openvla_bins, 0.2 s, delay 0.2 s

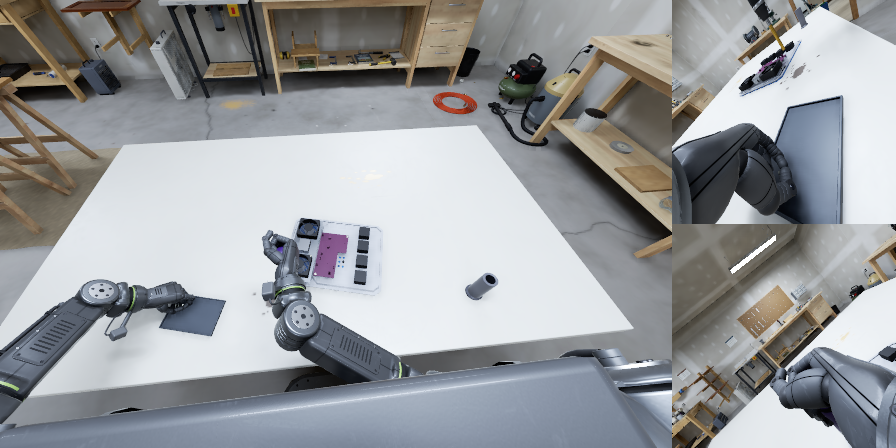R -161 35 531, -83 -40 40, 56 -68 48, 0, tips 30 55 86, 17 33 56, 5 30 58, -7 25 57, -17 24 54. L -430 238 684, 4 63 77, -81 48 -35, 0, tips 15 -34 90, 16 -45 91, 6 -37 55, -8 -35 50, -18 -34 45. Base. Head -6 54. Camera 1454, 0 -59 -81

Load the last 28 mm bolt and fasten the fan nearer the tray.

128 128 128 128 128 128 0 128 128 128 129 128 129 128 128 128 128 128 128 128 128 128 128 127 127 128 128 128 0 128 128 128 128 128 128 128 128 128 128 128 128 128 128 128 128 128 128 128 128
